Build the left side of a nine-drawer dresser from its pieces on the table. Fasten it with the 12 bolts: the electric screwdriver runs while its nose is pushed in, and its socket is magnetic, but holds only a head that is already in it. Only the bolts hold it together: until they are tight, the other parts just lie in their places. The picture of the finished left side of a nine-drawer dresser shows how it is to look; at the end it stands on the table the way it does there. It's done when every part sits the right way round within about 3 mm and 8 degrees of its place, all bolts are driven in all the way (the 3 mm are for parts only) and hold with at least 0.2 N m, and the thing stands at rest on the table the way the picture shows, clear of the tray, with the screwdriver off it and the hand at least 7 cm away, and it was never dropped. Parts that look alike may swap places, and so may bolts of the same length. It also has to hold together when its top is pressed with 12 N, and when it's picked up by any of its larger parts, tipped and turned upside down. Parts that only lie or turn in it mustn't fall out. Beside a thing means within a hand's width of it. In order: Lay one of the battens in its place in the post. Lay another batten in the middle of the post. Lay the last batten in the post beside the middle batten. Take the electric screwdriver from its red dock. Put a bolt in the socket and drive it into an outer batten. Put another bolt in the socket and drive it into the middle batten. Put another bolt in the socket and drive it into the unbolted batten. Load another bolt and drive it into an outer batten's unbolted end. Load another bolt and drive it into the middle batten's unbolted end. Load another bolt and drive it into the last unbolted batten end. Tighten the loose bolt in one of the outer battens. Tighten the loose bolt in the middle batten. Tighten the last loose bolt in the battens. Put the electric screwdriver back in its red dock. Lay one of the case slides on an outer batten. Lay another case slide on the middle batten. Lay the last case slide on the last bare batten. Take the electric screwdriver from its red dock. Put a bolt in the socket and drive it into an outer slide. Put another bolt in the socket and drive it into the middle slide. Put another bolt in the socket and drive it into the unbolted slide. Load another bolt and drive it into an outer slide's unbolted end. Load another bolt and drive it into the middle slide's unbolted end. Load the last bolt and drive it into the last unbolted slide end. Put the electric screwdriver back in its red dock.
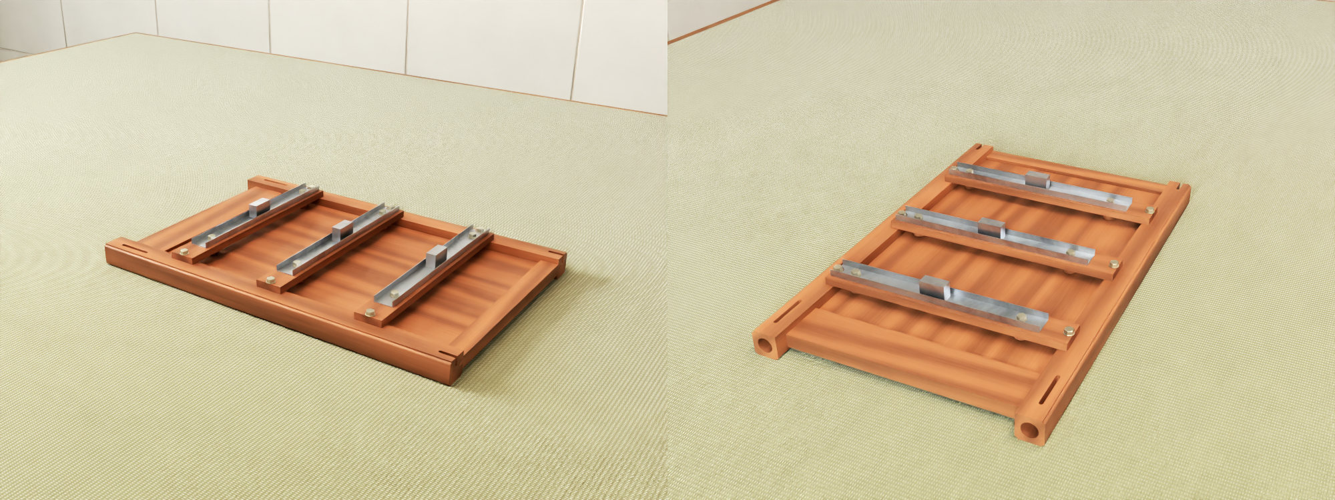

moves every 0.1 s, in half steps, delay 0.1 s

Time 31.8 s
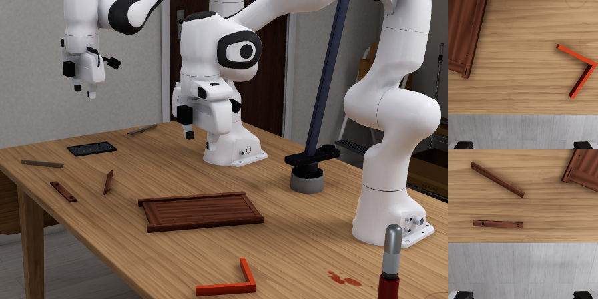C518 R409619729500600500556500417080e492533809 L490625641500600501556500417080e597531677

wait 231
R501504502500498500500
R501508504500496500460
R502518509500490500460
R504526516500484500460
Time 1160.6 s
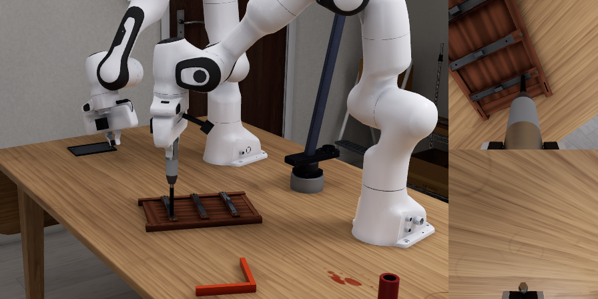C518 R420677793522594474575466443002e479536815 L471647687501600500481500402032e573538668

R535500412500550473500 L502508499
R535500410500550473500
R533500412502550471500
R532500414503548470500 L504508501
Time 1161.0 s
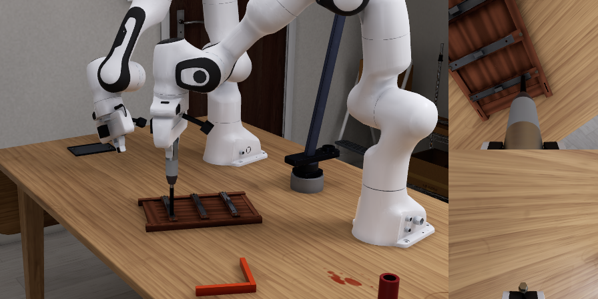C518 R427676775529589466540456420002e479536811 L471647687501600500481500402032e573538668

R534498414503548470500
R532498415503546470500 L504506499
R532500415506546466500 L502506499
R534504414506546464500
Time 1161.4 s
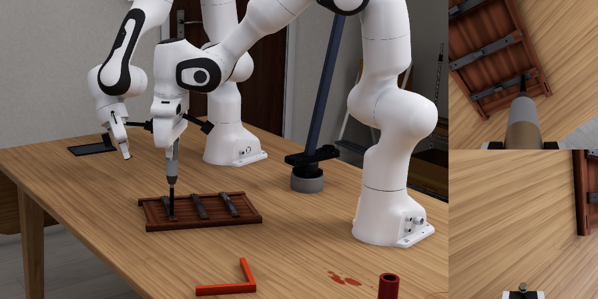C518 R435676756536583457498455411002e477538806 L471647687501600500481500402032e573538668

R533506412508544465500
R533512412508542465500
R533512412509542463500
R532512414509542463500e483522459
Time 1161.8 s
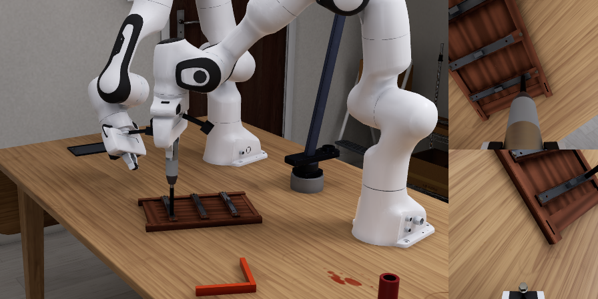C518 R442678738543575450458468415002e473541799 L471647687501600500481500402032e573538668

R534510414509540463500
R535512417509538463500
R532516422510534466500
R529520429509526471500
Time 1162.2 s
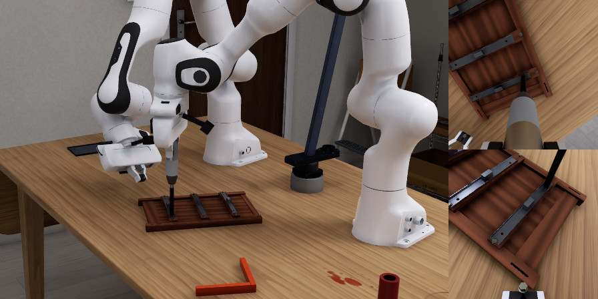C518 R449680720547567443430490429002e470546790 L471647687501600500481500402032e573538668

R525526445504518480500
R518530460502512488500
R512528474502508494500
R509522484
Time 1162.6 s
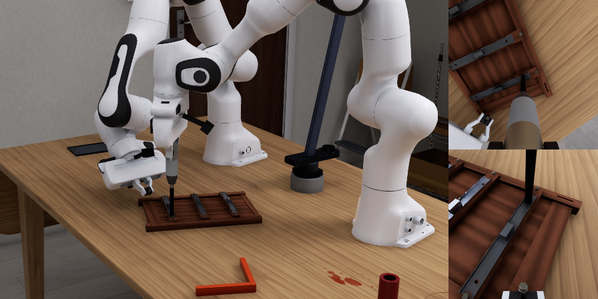C518 R454686710549564440423500437002e467552784 L471647687501600500481500402032e573538668

R505514491
R503510497500500500500
R500504500
hold
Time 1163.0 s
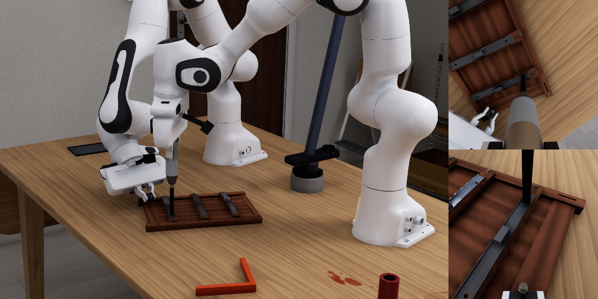C518 R455688709549564440422500437002e466553783 L471647687501600500481500402032e573538668

hold
hold
hold
hold
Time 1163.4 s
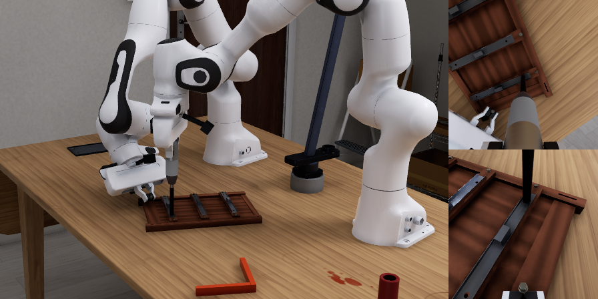C518 R455688709548564440422500437002e466553783 L471647687501600500481500402032e573538668

hold
hold
hold
hold
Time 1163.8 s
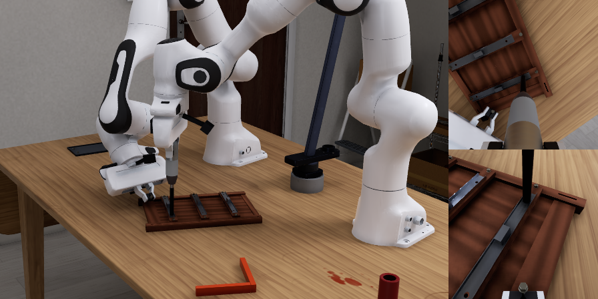C518 R455688709548564440422500437002e466553783 L471647687501600500481500402032e573538668

hold
hold
hold
hold
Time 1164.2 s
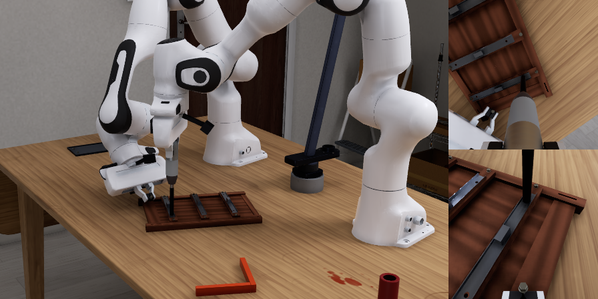C518 R455688709548564440422500437002e466553783 L471647687501600500481500402032e573538668

hold
hold
hold
hold
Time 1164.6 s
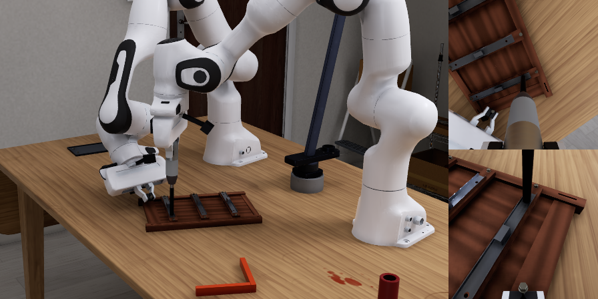C518 R455688709548564440422500437002e466553783 L471647687501600500481500402032e573538668

hold
hold
hold
hold
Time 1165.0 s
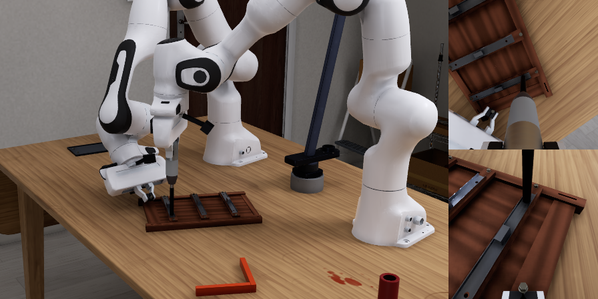C518 R455688709548564440422500437002e466553783 L471647687501600500481500402032e573538668

hold
hold
hold
hold
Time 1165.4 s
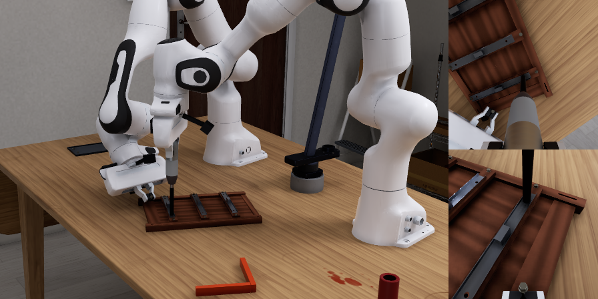C518 R455688709548564440422500437002e466553783 L471647687501600500481500402032e573538668

hold
hold
hold
hold
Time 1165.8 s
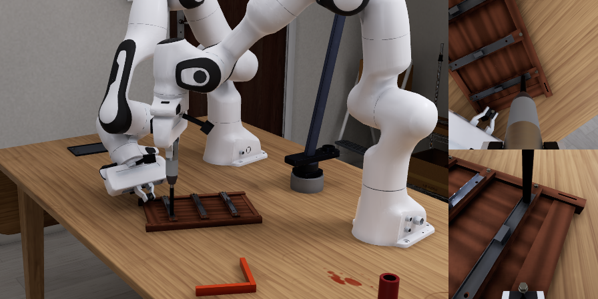C518 R455688709548564440422500437002e466553783 L471647687501600500481500402032e573538668

hold
hold
hold
hold
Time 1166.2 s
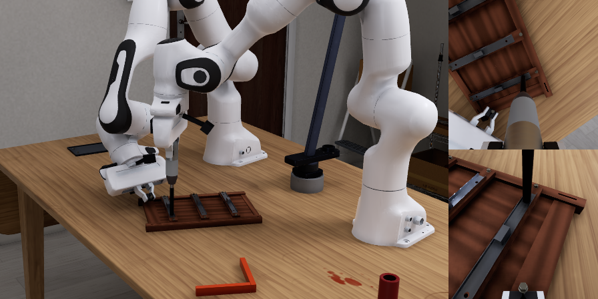C518 R455688709548564440422500437002e466553783 L471647687501600500481500402032e573538668

hold
hold
hold
hold
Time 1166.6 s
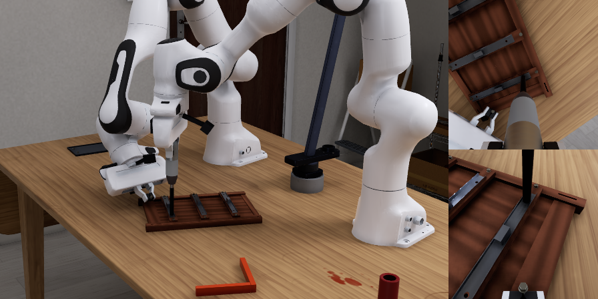C518 R455688709548564440422500437002e466553783 L471647687501600500481500402032e573538668

hold
hold
hold
hold
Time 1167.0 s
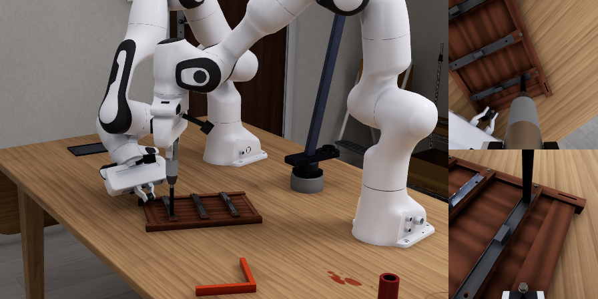C518 R455688709548564440422500437002e466553783 L471647687501600500481500402032e573538668

hold
hold
hold
hold
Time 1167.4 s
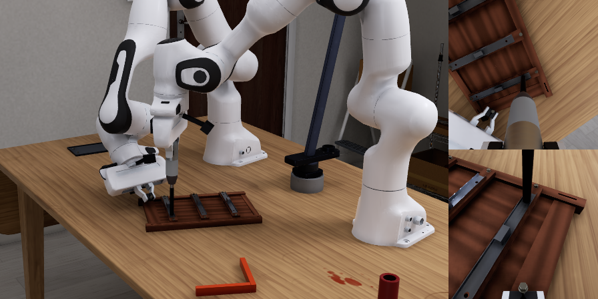C518 R455688709548564440422500437002e466553783 L471647687501600500481500402032e573538668

hold
hold
hold
hold
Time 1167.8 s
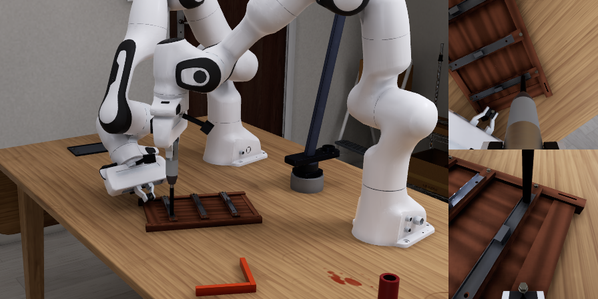C518 R455688709548564440422500437002e466553783 L471647687501600500481500402032e573538668

hold
hold
hold
hold
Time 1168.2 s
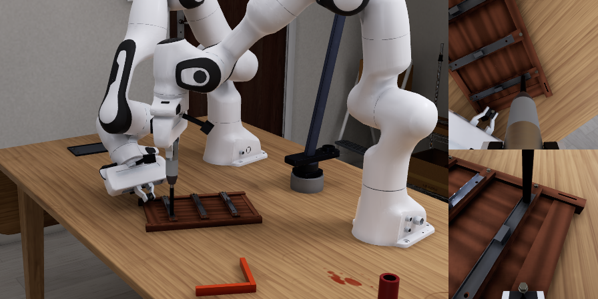C518 R455688709548564440422500437002e466553783 L471647687501600500481500402032e573538668

hold
hold
hold
hold
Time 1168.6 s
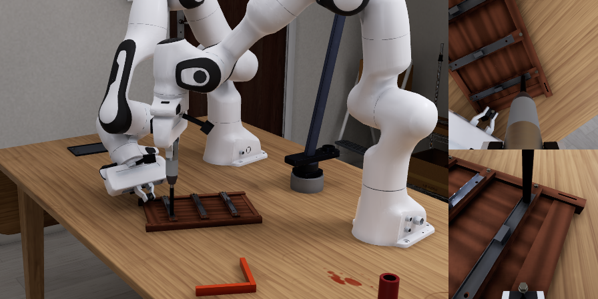C518 R455688709548564440422500437002e466553783 L471647687501600500481500402032e573538668

hold
hold
hold
hold
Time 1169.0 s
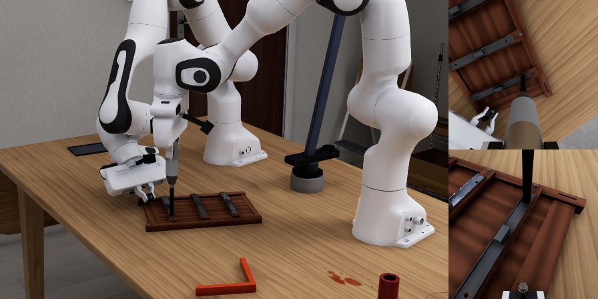C518 R455688709548564440422500437002e466553783 L471647687501600500481500402032e573538668

hold
hold
hold
R500502500
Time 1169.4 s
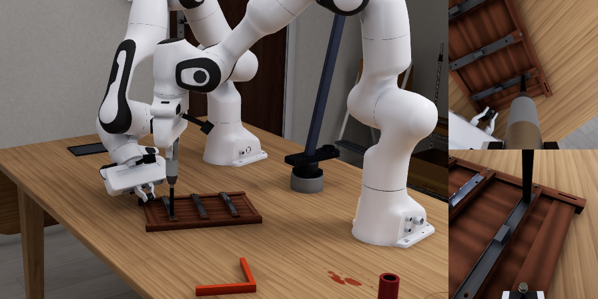C518 R455688709548564440422500437002e466553783 L471647687501600500481500402032e573538668

R501504498
R501506498 L502504499
R500506500
R500506500
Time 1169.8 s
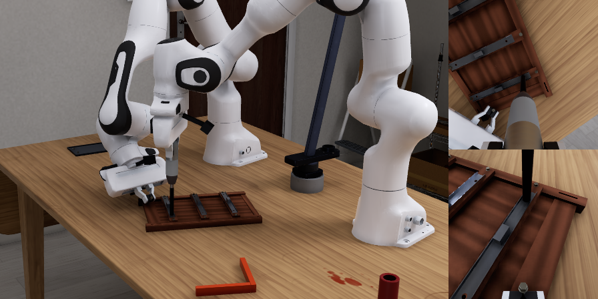C518 R455689709549564440422500437002e465554782 L471647687501600500481500402032e573538668

L502504501
R500502500
R500502500 L502502501
L501502498
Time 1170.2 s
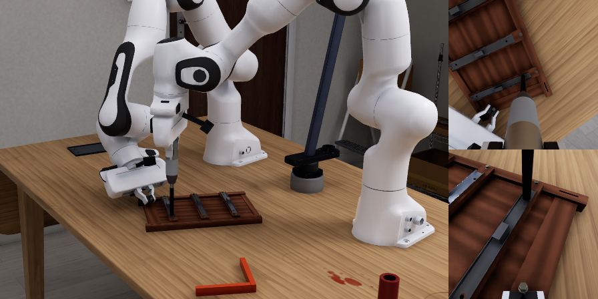C518 R455690709548564440422500437002e465555782 L471647687501600500481500402032e573538668

R500502500
L500502500
R499504502 L500500500
hold
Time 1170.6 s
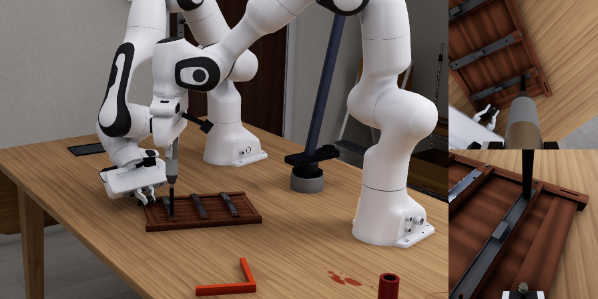C518 R455690709548564440422500437002e465555782 L471647687501600500481500402032e573538668

R500504500
R500506500 L501498498
R500508500 L501496498
L500494500
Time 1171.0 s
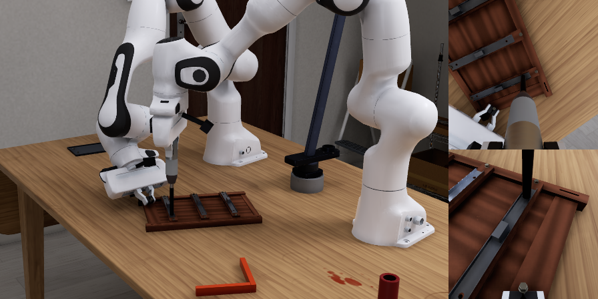C518 R455690709549564440422500437002e464555782 L471647687501600500481501402032e573538668

R500510500 L500492500
L500486500
L500482500
L498478499
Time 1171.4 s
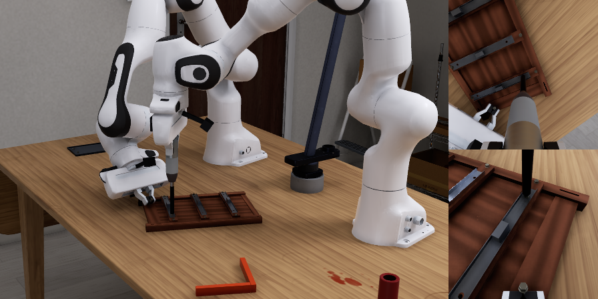C518 R455690709549564440422500437002e464555782 L471644687501600500481500402032e574537669

L500476500
R500508500 L499476502
R500504500 L499478502
R499494498498500499500 L496484499500496500500
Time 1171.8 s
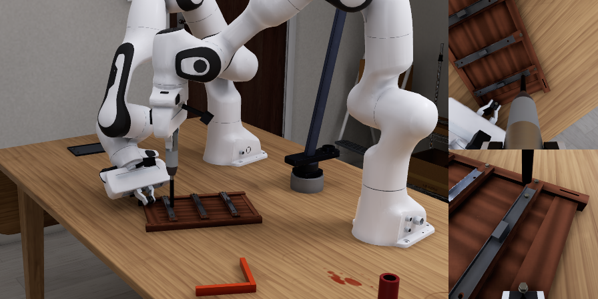C518 R455690709549564440422500437002e464555782 L471640687501600500481500402032e576536670

R497482495497502497500 L490486499500492500500
R491470487493502494500 L484484499500488500500
R485464481488502492500 L477478499500482500500
R477462472483502489500 L468472497500474500500
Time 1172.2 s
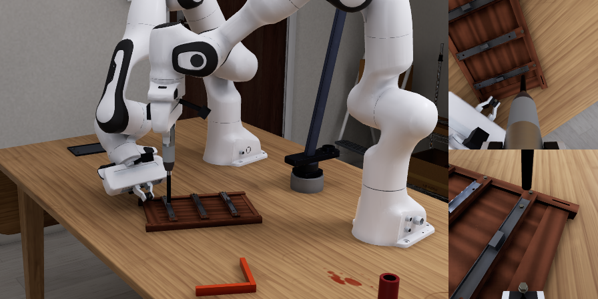C518 R453685707550559436422499438002e465553784 L468637687502600500490500401032e575537670

R473462465480504484500 L459466496500470500500
R468464459477506480500 L457464496500470500500
R467466457472506481500 L457462498502468501500e475512484
R469466457472506481500 L457460496502466501500
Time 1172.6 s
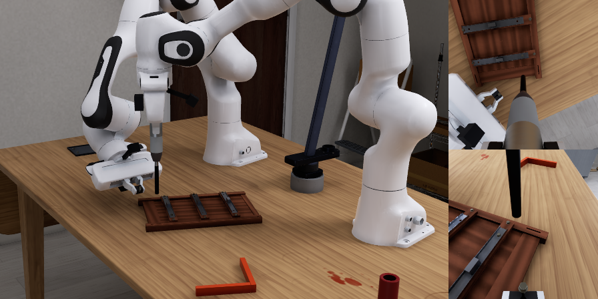C518 R446677698554541426420499441002e460556785 L459629686502600500514500401032e571539667

R473466458475506480500 L457460496500466500500
R480470461478504483500 L457460498500468500500
R486476462481504486500 L457464496500468500500
R494482465486504492500 L460466494500470500500
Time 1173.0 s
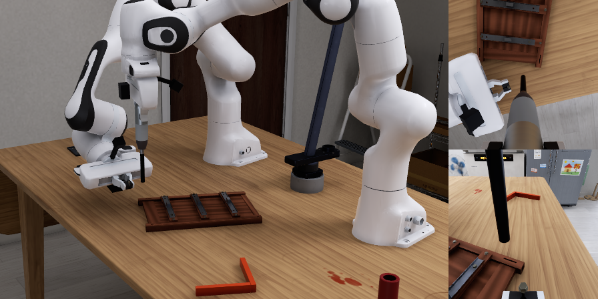C518 R442671689555522420418500443002e454561785 L450621685502600501538500408032e565542665

R500488471491502495500 L463472497500472500500
R506494479495500496500 L470480497500478500500
R506500487 L477488499500484500500
L485496500499490502500
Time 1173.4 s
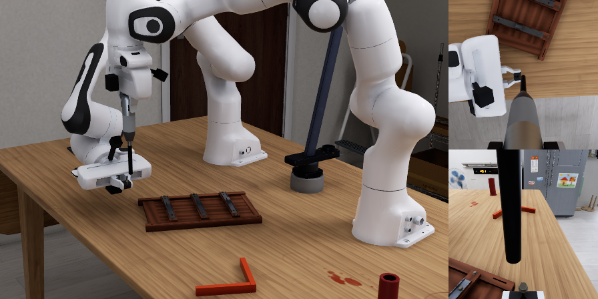C518 R443669685556517419417500444002e453564784 L443617685502600501554500416032e560546665

R501500498 L492500500
hold
L500500500500500500500
hold
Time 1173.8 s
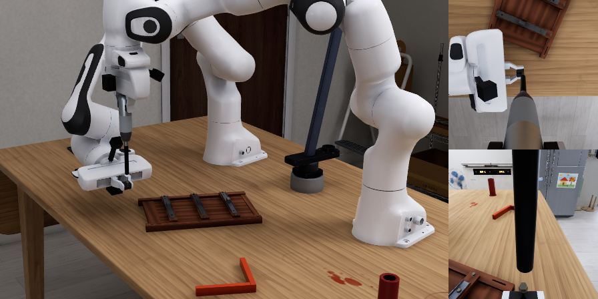C518 R443669685555517419417500444002e453564784 L442617685502600501555500417032e559546665

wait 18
L499502502
L499506502
L500514500
L500518500
L502516501
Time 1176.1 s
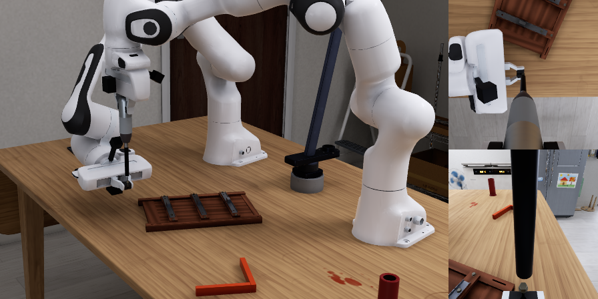C518 R443669684555517419417500444002e453564784 L442620685502600501555500417032e558547665

R500498500 L502510501
L500506500
L500504500
L499502502
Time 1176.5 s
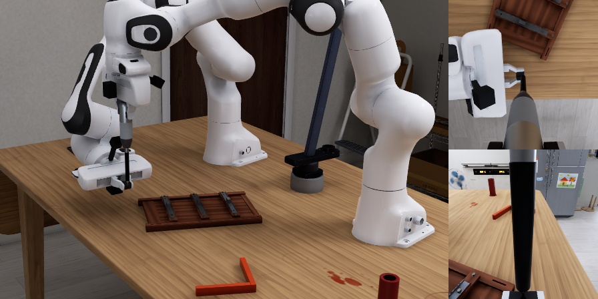C518 R443669685555517419417500444002e453563784 L442622685501600501555500417032e558547665

L500502500500502500500
L500502500500516500500
L500500500500536500500
L500500500500564500500
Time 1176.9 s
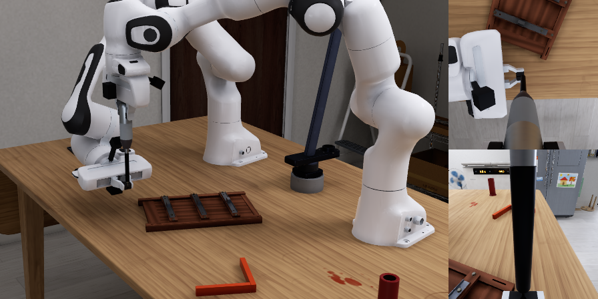C518 R443669685555517418417500444002e453563784 L442622685502600500548500412032e558547664

L501500498502586501500
L501500498502598501500
L500500500500604500500
L500500500500606500500e497506480
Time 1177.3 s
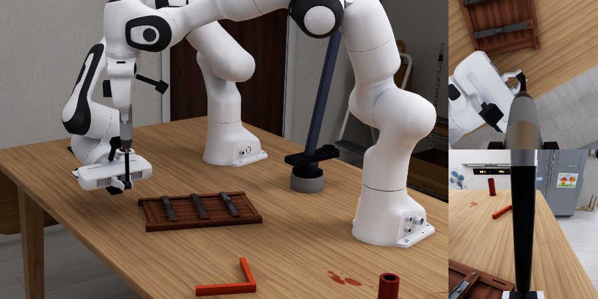C518 R443669685555517419417500444001e453563784 L443622685502600500484500401032e558548662

L501500498502602501500
L501500498502588501500
L499498502500566500500
L498498501500534500500
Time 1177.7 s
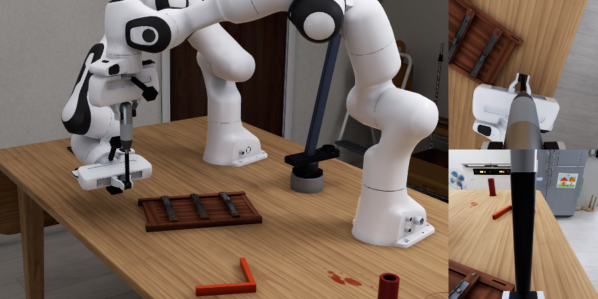C518 R443669685555517418417500444001e453563784 L443623685501600499423500436032e558549658

hold
L500498500502500501500
hold
hold
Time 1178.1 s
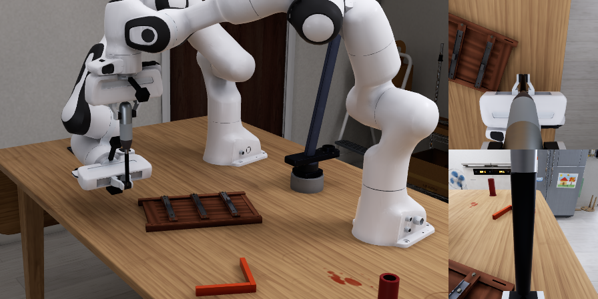C518 R443669685555517419417500444002e453563784 L443623684501600499417500444032e558549658

hold
L500496500502502501500
hold
hold
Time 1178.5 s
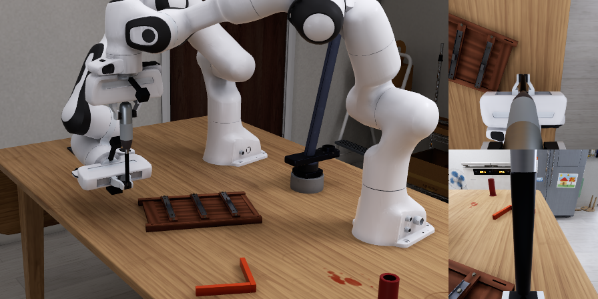C518 R443669685555517419417500444002e453563784 L443623684500600499417500444032e558549658

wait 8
R500502500500500500514
R500502500500500500513
hold
hold
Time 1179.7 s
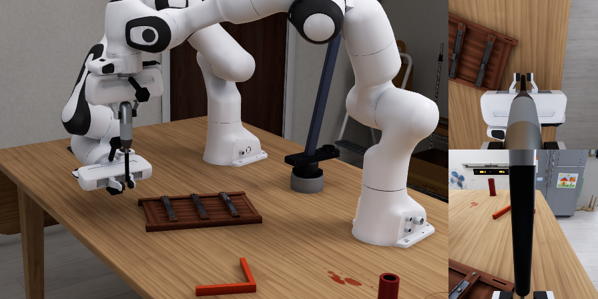C518 R443669685556517419417500444015e453564784 L443622685500600500417500444032e558548658

hold
L500496500498500499500
L500490500
L500482500
L500478500
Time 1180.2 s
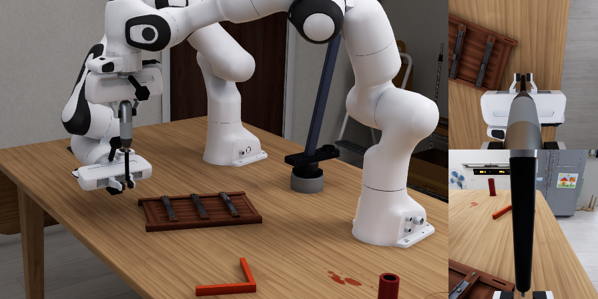C518 R443669685555517419417500444015e453564784 L443621685501600499417500444032e558548658

L500478500
L500484500
L500490500
hold
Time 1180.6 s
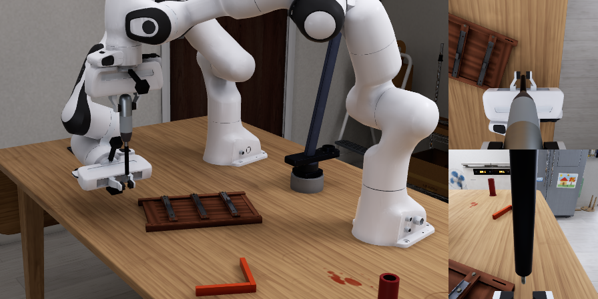C518 R443669685555517419417500444015e453564784 L443617685500600499417500444032e559548659

hold
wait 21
L504500501500498500500
R497500503 L510502501500496500500
R493498510 L520504502500490500500
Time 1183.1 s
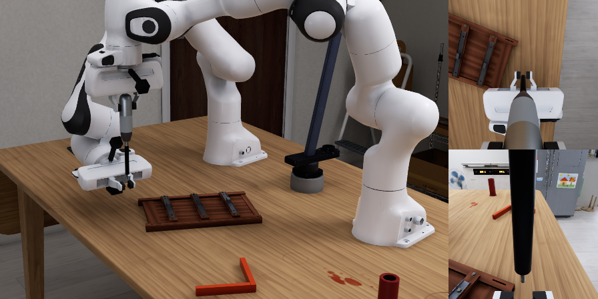C518 R443669685556517419417500444015e453564784 L443618685501600499418500443032e559547659

R485498523502502501500 L530506503500486500500
R478498537505502504500 L544512507500480500500
R474498553508502507500 L555516510500474500500
R469500568512502510500 L564518511500472500500
